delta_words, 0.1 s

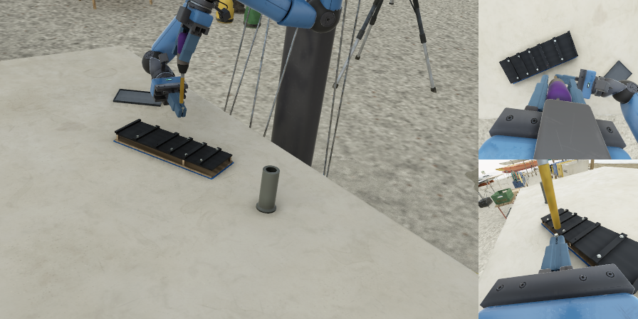R -100 662 1458, 44 29 -85, -89 0 -46, 2. L -104 492 1444, -30 94 -16, -46 1 89, 37. Base. Camera 735, 5 48 88, 100 -9 0

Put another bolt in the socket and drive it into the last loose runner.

R right 0 close 1 L up 1 close 10 B500500500
